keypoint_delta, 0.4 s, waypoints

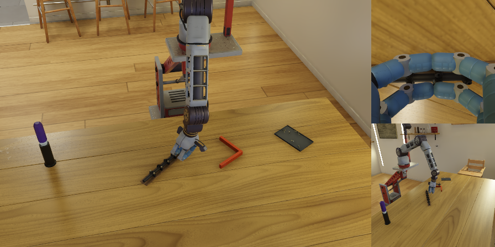R -7 1084 1084, -20 97 14, -62 -2 -78, 0, tips 18 -6 129, 18 4 129, -18 7 130, -18 -7 130. Base. Camera 1125, 0 64 76, 100 -1 0

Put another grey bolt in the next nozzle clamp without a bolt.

R484511494503499510497500504t500509494i500485490m500484489r500516489 B500500500
